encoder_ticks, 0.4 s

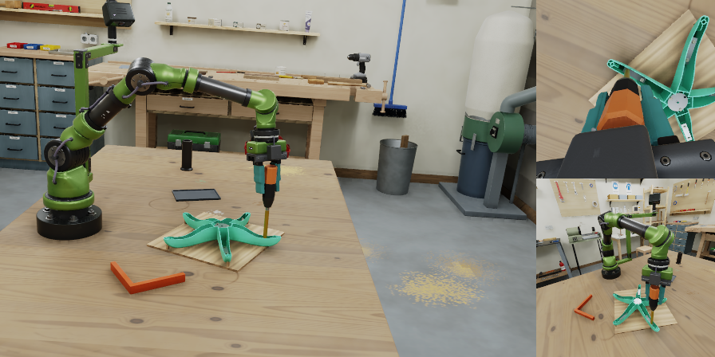R joints 17 40 28 69 -52 85 45, 536 -37 171, 10 -14 -99, -83 -55 0, 36. Camera 527 -1404 626, 1 95 -30, 100 2 7
2244,2502,2371,2834,1454,3015,2555,36

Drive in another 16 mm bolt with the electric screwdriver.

2244,2501,2371,2833,1455,3017,2553,26
